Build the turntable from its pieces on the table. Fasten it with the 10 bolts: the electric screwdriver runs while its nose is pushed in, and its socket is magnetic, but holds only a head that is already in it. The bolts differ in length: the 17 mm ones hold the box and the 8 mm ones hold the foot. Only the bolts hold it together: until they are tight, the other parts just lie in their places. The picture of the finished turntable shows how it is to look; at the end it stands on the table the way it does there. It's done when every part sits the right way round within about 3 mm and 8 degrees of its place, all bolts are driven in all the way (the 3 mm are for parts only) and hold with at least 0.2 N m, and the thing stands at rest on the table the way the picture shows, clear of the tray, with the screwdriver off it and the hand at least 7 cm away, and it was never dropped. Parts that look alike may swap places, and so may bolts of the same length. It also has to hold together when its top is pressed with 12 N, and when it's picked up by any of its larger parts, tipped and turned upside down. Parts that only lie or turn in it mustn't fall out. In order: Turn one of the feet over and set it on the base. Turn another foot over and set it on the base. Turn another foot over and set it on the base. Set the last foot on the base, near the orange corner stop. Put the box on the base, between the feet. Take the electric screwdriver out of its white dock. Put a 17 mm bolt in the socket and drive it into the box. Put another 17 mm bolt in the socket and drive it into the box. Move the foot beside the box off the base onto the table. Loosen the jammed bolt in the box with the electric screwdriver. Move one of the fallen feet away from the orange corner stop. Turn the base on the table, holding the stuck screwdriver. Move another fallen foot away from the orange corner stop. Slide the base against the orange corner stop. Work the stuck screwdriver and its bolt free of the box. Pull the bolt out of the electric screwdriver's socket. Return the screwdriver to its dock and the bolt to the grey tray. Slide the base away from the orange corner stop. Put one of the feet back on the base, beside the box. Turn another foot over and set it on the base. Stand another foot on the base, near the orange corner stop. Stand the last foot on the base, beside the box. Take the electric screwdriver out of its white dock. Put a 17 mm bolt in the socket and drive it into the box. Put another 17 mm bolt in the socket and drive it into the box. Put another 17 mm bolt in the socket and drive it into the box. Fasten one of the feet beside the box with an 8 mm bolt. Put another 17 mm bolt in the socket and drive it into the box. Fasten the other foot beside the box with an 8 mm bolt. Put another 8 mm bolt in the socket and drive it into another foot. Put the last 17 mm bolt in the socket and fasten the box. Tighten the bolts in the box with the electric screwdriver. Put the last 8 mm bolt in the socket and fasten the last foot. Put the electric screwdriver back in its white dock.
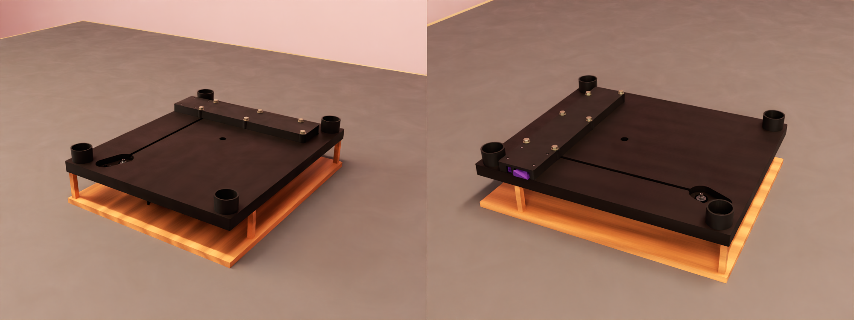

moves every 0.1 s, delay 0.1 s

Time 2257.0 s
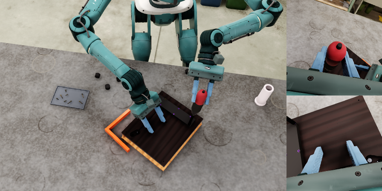C557 R516753378542578454428498430056e442703457 L550708374481554418402493518034e619689464

hold
hold
hold
hold
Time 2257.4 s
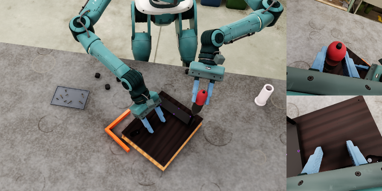C557 R516753378542578454428498430056e442703457 L550708374480554418402492519034e619689464

L500502498501500499500
L500502497
L499502497502500498500
L499502497
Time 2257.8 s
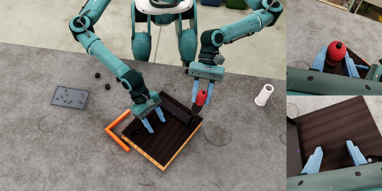C557 R516753378542578454428498430056e442703457 L550708374480555419402492519034e619689464

L499503497
L500502498501500499516
L500503498
hold
